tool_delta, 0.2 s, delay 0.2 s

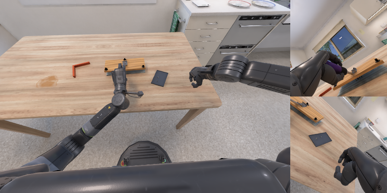R 260 418 352, 0 100 0, -6 0 100, 2, tips 18 34 107, 18 60 108, 7 43 74, -10 40 66, -21 39 60. L -134 432 458, -13 51 85, 6 86 -50, 22, tips 15 -26 124, 24 -62 125, 6 -65 124, -10 -43 56, -22 -42 50. Base. Head -3 53. Camera 561, 0 84 54, 100 0 0

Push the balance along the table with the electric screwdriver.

R500500500500500500501t500500500i499501500m500500499r500500500l500500501 L500495510500500500485t501477493i499506498m500508497r500500500l500500500
